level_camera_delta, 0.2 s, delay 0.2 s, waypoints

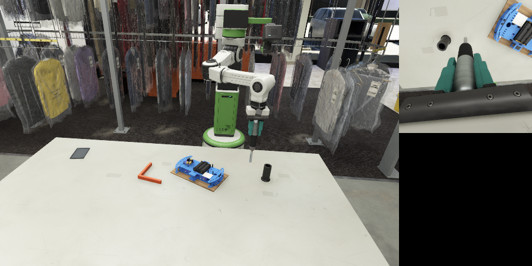R 266 520 1015, 0 100 0, -100 0 0, 31. Base. Camera 810, 1 46 89, 100 -2 0

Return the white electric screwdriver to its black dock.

R577492517500469500469 B500500500
